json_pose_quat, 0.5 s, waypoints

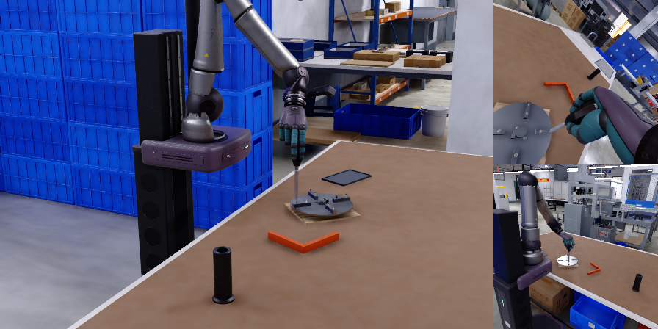R 385 -41 181, 4 -11 -99, 34 -93 11, 19, tips 16 31 124, 24 64 124, 5 67 124, -10 43 56, -22 42 50. Base. Camera 1046 -1686 682, -43 86 -29, 90 44 -1
{"arm": {"position": [0.385, -0.041, 0.181], "rotation": [0.056, 0.983, 0.172, 0.008], "gripper": 0.019, "thumb": [0.016, 0.031, 0.124], "index": [0.024, 0.064, 0.124], "middle": [0.005, 0.067, 0.124], "ring": [-0.010, 0.043, 0.056], "little": [-0.022, 0.042, 0.050]}, "base": [0.000, 0.000, 0.000]}

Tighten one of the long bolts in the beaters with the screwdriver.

{"arm": {"position": [0.385, -0.041, 0.176], "rotation": [0.056, 0.994, 0.094, 0.003], "gripper": 0.005, "thumb": [0.018, 0.058, 0.113], "index": [0.022, 0.053, 0.121], "middle": [0.005, 0.051, 0.117], "ring": [-0.010, 0.042, 0.056], "little": [-0.021, 0.042, 0.050]}}
